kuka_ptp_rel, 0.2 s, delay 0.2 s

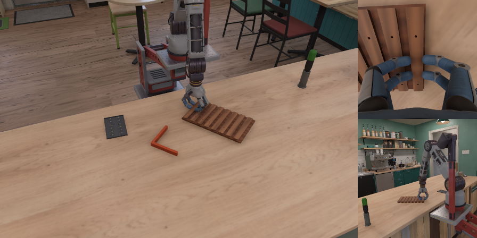R joints 14 35 124 0 21 131, 736 -107 12, 1 0 -100, -82 -57 -1, 19, tips 17 -18 129, 18 17 130, -18 17 130, -18 -18 130. Torso joints 355. Base. Camera 1755 -606 928, -70 28 -66, 38 93 0

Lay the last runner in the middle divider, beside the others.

PTP_REL {A1 0.01, A2 -0.26, A3 -0.04, A4 -0.01, A5 0.29, A6 -0.01}
GRIP(20.4)
SET_thumb({thumb_x 0.1, thumb_y -2.9, thumb_z -0.2})
SET_index({index_x 0.0, index_y 2.6, index_z -0.7})
SET_middle({middle_x 0.0, middle_y 2.9, middle_z -0.1})
SET_ring({ring_x 0.0, ring_y -3.1, ring_z 0.2})
